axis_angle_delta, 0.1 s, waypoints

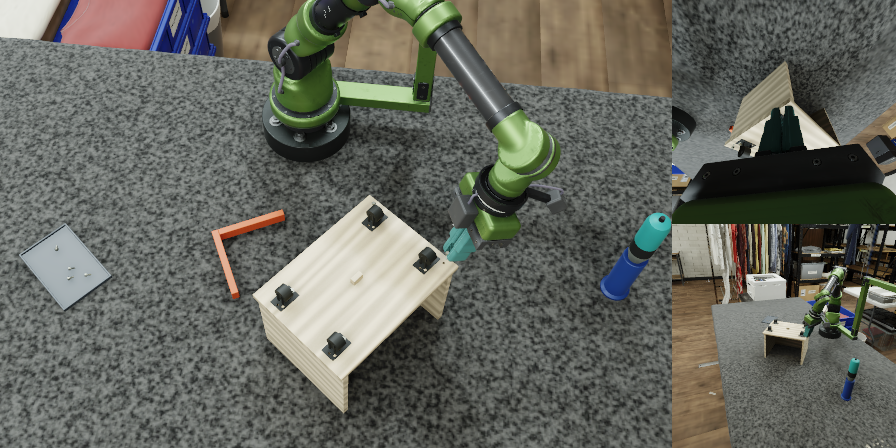R 357 284 201, 11 -27 -96, 92 38 0, 6. Camera 894 192 1108, -52 -8 -85, -13 99 -1

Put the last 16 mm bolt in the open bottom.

position: 0.0 0.0 0.0; rotation: 0.94 -0.30 -0.17 0.1; gripper: 0.0
